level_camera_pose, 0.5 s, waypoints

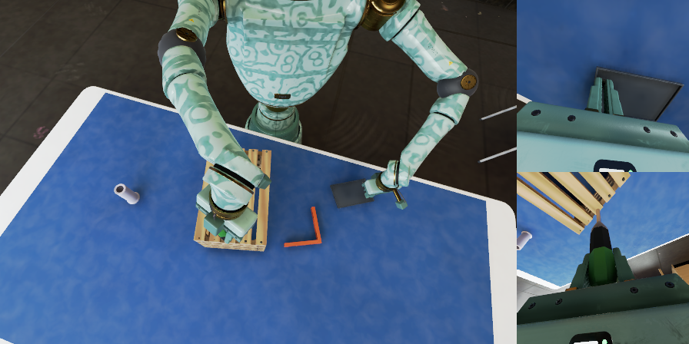R -70 548 95, -19 95 -23, 79 1 -61, 34. L 444 891 296, 1 100 0, -98 1 -18, 6. Base. Camera 910, 2 92 40, 100 -2 0
R482637274481595477579501439034 L611723324501600500402501482006 B500500500

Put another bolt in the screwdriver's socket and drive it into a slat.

R482638274482596477579500439024 L609722324500600500402500481000 B500501501
